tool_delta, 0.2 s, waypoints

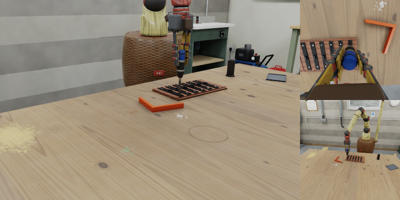R 127 228 1189, 4 100 -3, -80 1 -60, 31. Base. Camera 389, 0 32 95, 100 -2 0

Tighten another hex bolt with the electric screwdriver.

R500500505500500500469
